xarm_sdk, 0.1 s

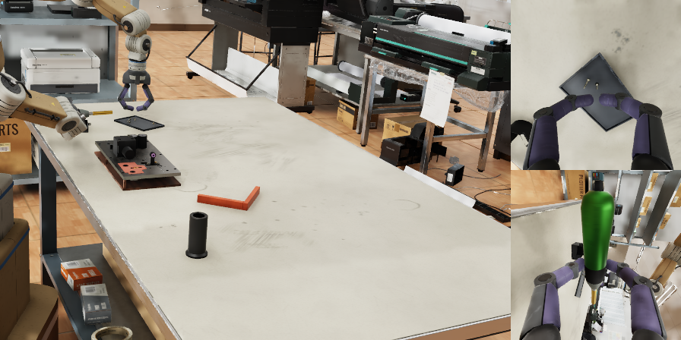R 304 115 851, -25 96 -15, -8 14 99, 27, tips 0 -23 146, 0 21 146. L 452 413 796, -3 -1 -100, 97 26 -3, 7, tips 0 12 129, 0 -11 129. Base. Camera 833 -2003 1457, 2 94 -33, 100 1 8
right.set_servo_cartesian([304.0, 115.2, 851.1, 98.9, 2.5, -164.8])
right.set_gripper_position(181)
right.move_thumb(0.0, -22.8, 145.6)
right.move_index(0.0, 20.7, 145.7)
left.set_servo_cartesian([452.0, 412.6, 796.0, -178.4, -0.1, 104.9])
left.set_gripper_position(45)
left.move_thumb(0.0, 12.5, 128.9)
left.move_index(0.0, -10.9, 129.1)
base.move(0.0, 0.0, 0.0)

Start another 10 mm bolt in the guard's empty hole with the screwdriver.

right.set_servo_cartesian([304.2, 115.0, 851.8, 98.8, 2.4, -164.8])
right.set_gripper_position(84)
right.move_thumb(0.0, 6.1, 132.7)
right.move_index(0.0, -18.4, 124.7)
left.set_servo_cartesian([452.9, 413.4, 786.2, -176.2, 0.0, 110.5])
left.set_gripper_position(0)
left.move_thumb(0.0, 9.9, 127.9)
left.move_index(0.0, -8.3, 127.6)
